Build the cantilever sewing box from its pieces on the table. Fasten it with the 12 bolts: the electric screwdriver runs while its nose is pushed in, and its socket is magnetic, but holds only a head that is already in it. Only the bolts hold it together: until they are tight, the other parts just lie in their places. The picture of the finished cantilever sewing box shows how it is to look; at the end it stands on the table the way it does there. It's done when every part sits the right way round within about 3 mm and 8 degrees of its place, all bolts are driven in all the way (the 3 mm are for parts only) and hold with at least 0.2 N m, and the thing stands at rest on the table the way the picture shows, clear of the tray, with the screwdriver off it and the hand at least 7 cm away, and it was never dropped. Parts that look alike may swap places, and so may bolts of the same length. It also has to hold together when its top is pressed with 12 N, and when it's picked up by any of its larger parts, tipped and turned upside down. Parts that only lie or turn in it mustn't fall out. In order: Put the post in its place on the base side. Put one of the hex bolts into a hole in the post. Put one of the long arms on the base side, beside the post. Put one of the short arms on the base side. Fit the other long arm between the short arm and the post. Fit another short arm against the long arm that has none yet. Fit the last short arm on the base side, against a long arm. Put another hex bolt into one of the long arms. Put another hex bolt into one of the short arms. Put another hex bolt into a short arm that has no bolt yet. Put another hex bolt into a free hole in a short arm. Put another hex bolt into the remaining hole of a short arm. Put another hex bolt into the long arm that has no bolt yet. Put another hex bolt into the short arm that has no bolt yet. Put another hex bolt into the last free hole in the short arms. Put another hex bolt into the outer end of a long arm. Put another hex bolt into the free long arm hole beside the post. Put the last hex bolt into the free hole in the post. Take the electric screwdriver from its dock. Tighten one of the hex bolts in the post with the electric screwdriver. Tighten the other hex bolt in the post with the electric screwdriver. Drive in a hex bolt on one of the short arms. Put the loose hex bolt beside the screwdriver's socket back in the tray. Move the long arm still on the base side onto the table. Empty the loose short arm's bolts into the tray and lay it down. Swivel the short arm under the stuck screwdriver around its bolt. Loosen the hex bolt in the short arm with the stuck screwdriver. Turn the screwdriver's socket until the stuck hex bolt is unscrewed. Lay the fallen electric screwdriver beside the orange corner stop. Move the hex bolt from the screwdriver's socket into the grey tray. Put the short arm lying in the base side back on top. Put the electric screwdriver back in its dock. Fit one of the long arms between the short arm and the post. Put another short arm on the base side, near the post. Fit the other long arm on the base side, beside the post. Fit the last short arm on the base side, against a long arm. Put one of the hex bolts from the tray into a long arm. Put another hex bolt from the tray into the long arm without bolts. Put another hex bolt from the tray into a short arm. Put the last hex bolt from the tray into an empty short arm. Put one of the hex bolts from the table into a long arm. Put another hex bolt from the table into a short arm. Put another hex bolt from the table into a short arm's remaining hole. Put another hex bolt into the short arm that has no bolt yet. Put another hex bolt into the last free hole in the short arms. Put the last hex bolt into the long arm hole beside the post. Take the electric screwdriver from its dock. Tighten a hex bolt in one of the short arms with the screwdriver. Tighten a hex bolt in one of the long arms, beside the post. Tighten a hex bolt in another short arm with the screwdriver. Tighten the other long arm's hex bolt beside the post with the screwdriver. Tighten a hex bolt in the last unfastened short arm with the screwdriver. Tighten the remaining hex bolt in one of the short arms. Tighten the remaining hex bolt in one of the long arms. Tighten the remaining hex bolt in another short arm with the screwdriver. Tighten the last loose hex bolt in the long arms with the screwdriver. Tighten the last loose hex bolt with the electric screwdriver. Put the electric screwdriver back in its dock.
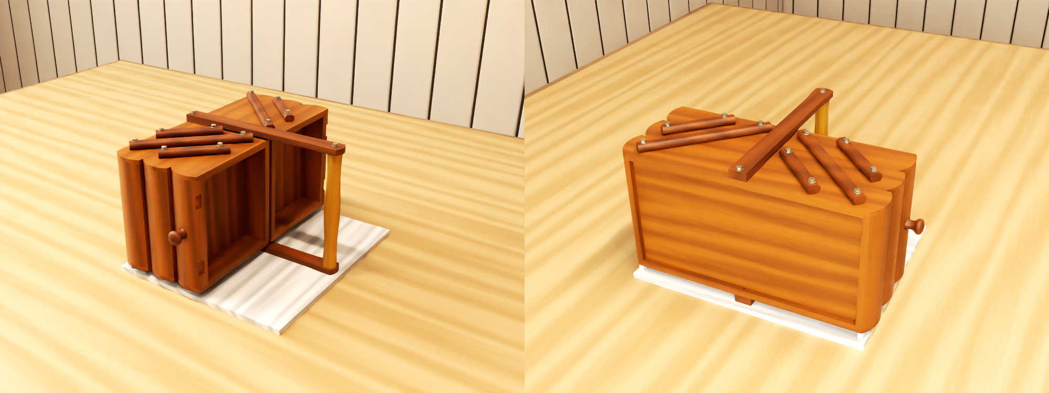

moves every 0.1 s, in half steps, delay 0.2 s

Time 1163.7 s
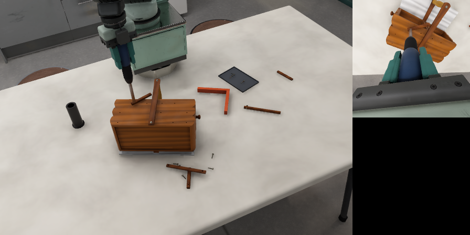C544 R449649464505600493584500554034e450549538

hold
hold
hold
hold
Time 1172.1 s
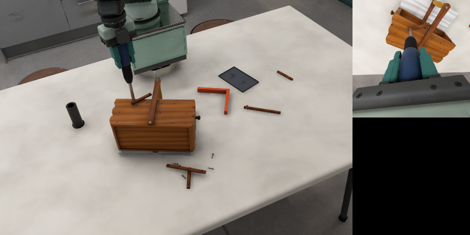C544 R449648464504600493584500553034e451549539

hold
hold
hold
hold
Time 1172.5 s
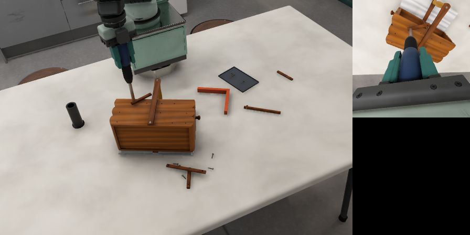C544 R449648464504600493584500553034e451549539

hold
hold
hold
hold
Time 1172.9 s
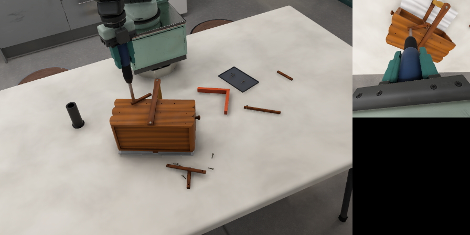C544 R449648464505600492584500554034e451549539

hold
hold
hold
hold
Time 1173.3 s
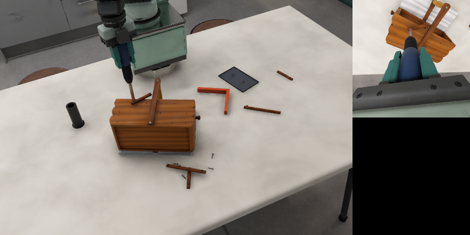C544 R450648464504600493585500553034e451549538

hold
hold
hold
hold
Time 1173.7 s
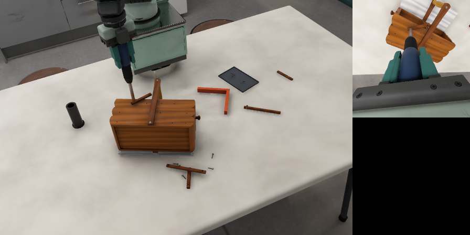C544 R449648464504600493585500553034e451549539

hold
hold
hold
hold
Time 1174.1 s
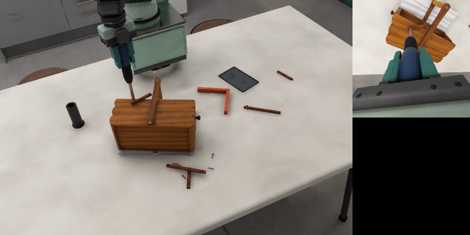C544 R450648464504600493584500553034e451549538

hold
hold
hold
hold
